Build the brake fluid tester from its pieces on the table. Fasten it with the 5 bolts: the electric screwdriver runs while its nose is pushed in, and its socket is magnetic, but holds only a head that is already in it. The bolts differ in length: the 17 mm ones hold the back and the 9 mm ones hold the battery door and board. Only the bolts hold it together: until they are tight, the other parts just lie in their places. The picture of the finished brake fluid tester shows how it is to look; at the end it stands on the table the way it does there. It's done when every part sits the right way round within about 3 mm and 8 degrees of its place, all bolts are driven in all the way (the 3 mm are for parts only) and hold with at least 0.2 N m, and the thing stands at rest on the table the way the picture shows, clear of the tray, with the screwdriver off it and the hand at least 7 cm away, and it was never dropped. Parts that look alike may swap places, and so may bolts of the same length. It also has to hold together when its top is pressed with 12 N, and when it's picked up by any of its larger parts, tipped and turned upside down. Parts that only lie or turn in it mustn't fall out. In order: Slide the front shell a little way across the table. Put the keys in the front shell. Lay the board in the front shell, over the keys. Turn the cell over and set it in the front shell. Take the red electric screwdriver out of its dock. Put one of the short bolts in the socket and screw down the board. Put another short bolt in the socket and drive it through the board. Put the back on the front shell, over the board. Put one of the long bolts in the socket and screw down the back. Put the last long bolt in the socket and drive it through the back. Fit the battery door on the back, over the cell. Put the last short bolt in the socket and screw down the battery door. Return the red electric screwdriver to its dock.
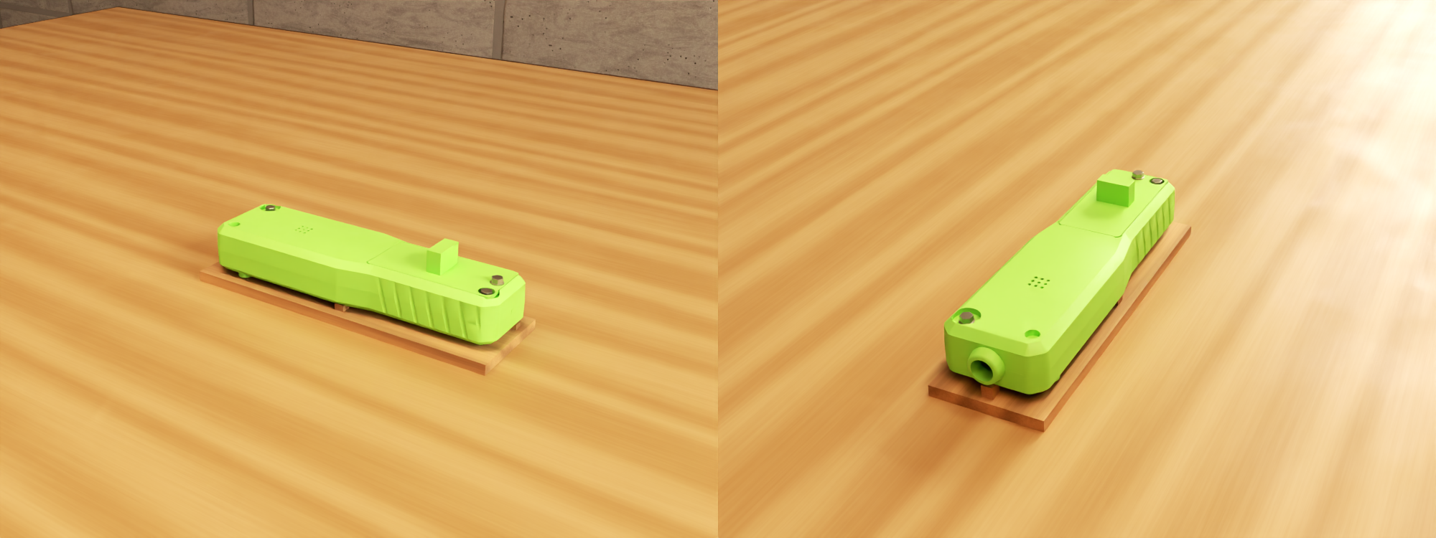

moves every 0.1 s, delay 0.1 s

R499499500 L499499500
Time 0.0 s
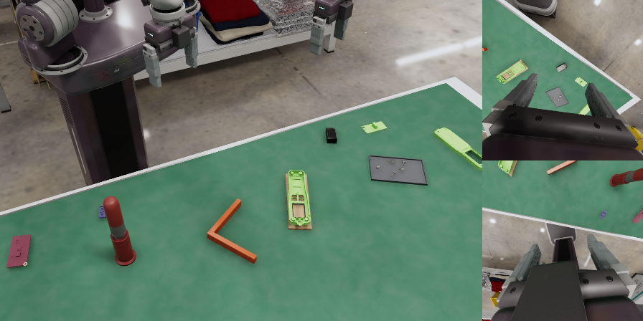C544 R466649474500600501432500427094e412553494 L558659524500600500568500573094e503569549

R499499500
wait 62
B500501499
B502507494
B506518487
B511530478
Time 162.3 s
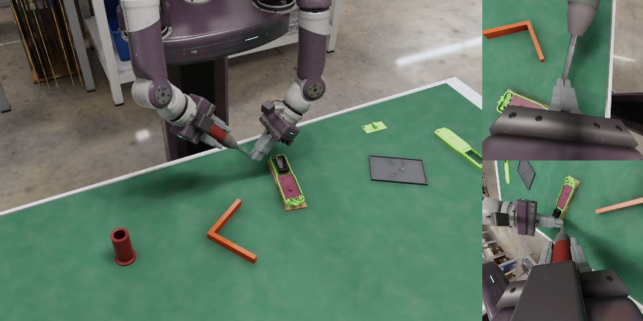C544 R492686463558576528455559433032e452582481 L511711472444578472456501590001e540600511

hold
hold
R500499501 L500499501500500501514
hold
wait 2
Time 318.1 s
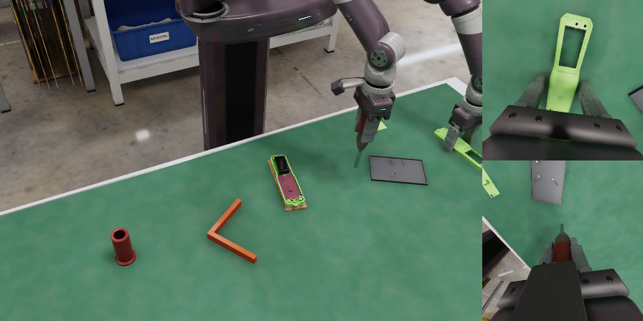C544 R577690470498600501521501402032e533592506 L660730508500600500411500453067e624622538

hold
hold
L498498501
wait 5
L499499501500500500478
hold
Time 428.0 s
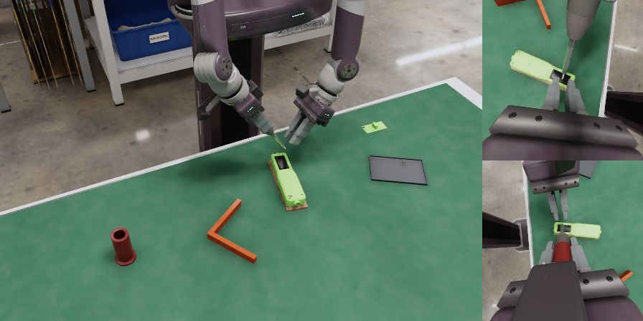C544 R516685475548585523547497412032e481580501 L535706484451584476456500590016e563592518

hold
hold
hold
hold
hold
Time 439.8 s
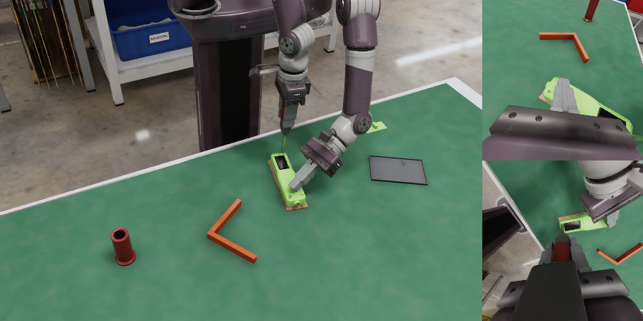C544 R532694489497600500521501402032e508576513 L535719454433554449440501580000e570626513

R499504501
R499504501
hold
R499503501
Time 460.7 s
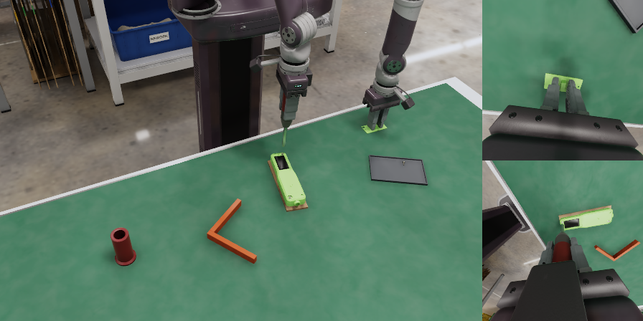C544 R532688489497600501522501402032e506572515 L604730527500600500407500464018e599603534

hold
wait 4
L500498501
L500496501
L499489501
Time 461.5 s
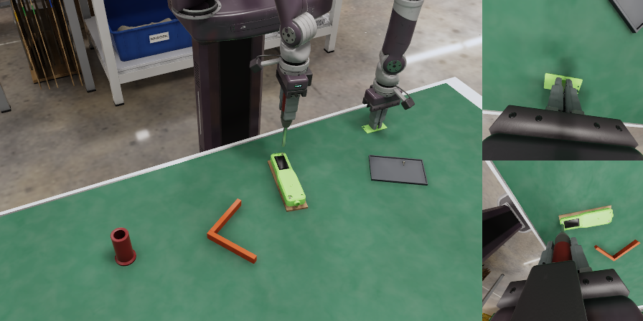C544 R532688489497600501522501402032e506572515 L604730528500600500407500464007e599603534

L498482501
L498475501
L499471501
L500474501
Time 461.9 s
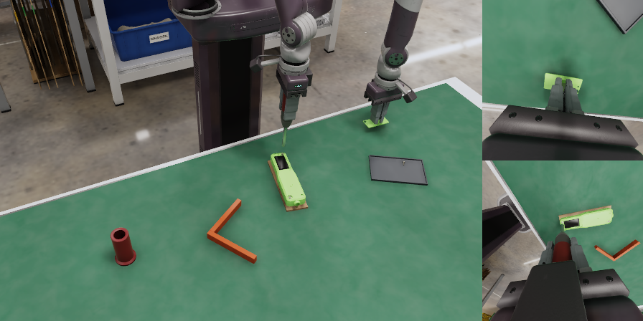C544 R532688489497600501522501402032e506572515 L604723528500600500407500464007e598596535

L499482502
L499490502
hold
hold
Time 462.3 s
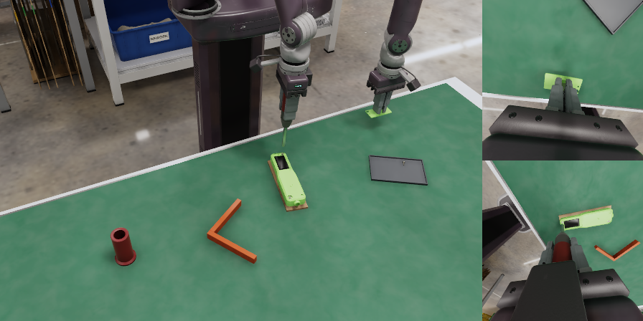C544 R532688489497600501522501402032e506572515 L604715528500600500407500464007e599588535

hold
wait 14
L499499500
R498498498499502500500 L497499497499502500500
R496497495499505500500 L495500492499505500500
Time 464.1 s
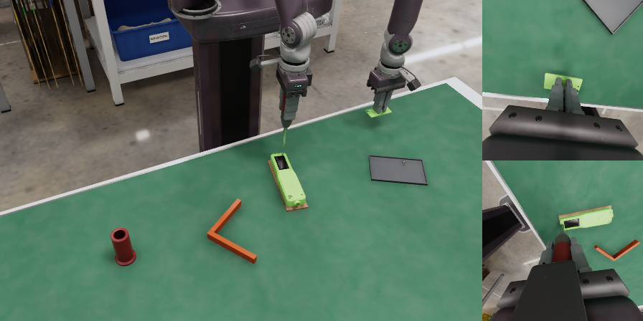C544 R532688489497600501522501402032e506572515 L604715528500600500407500464007e599588534

R493495490500510500500 L491499485498509501500
R490494485500514500500 L486499479498513502500
R486492480500519500500 L480500472497517502500
R482491476499523499500 L475501467497521502500
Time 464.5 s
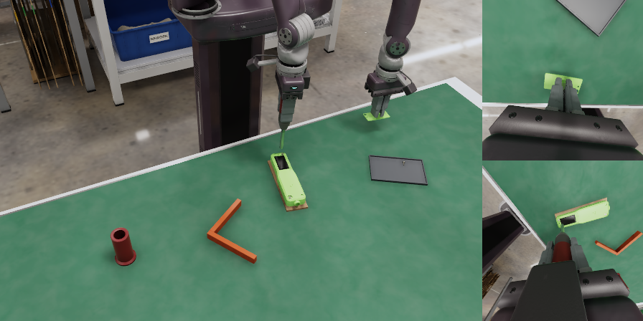C544 R530686485497600501508501400032e504571513 L601715522499600498403498476007e596588532

R478491474499526499500 L471501464497524502500
R476492474499527500500 L468500464497525502500
R475492475499528500500 L467499466497525502500
R475492476499528500500 L466498469498525502500
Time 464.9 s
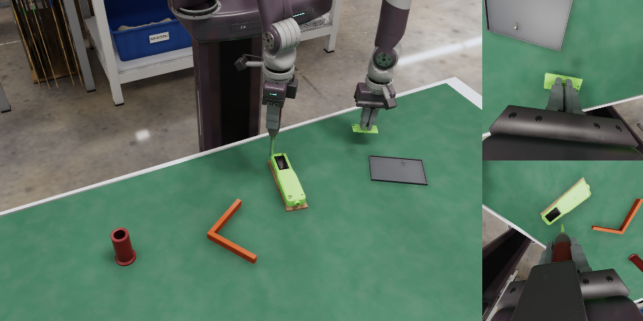C544 R521683474498600501472501404032e499570509 L589716507495600496400496509007e586590524

R473493477499528500500 L465498472498524501500
R471494478500527500500 L463497475498524501500
R470493479500527500500 L461497477499525501500
R470491481499528500500 L460497479499525500500
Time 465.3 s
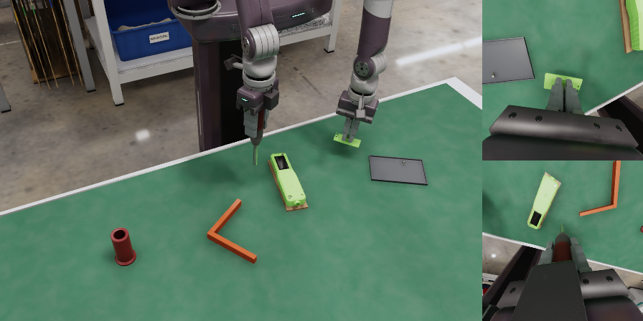C544 R510681464499600501437501423032e492570504 L574715496493600496410495543007e574591517

R468490482499528500500 L460497481499524500500
R467490484499528500500 L459497483499524499500
R467492486499527501500 L459497486500524499500
R468493487499526501500 L459496487500524498500
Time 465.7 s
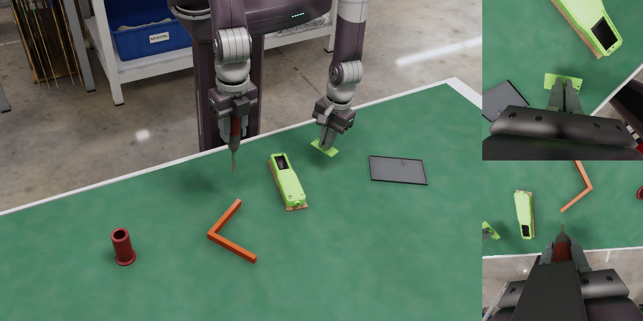C544 R496678456501600501411501454032e485569501 L557715487493600498431496572007e561592514

R472494489500522500500 L459496489499524498500
R477495491500518500500 L460497492499523497500
R483496495499513500500 L467498494499520498500
R489496498499508501500 L474498496499516498500
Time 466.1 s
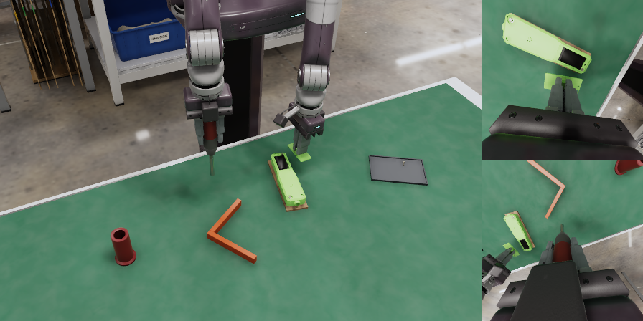C544 R484676451501600501401501485032e479569499 L540714482497600500459498591007e547594514

R496497500500504501500 L482498498499511499500
L489498499500507499500
L495499500
hold
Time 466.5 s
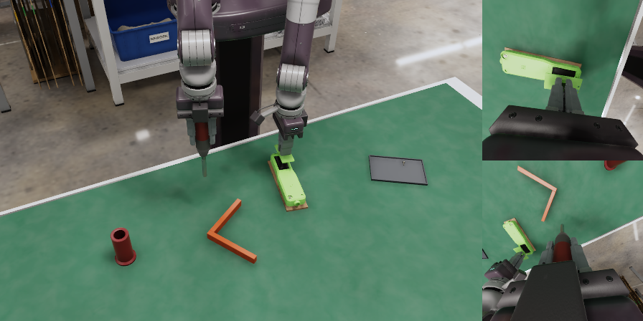C544 R481676450500600501400500493032e477569499 L531713481500600500476500597007e540595515

L500499501
hold
hold
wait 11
L500502502501501498500
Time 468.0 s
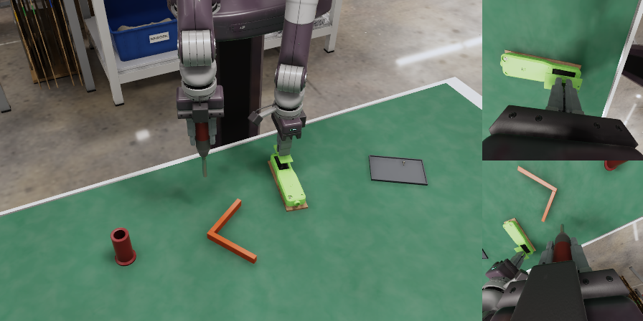C544 R481676450500600501400500493032e477569499 L531713481500600500477500597007e540595515

L500506503502501496500
L501510503504501494500
L502512503505501493500
L502511503504501495500
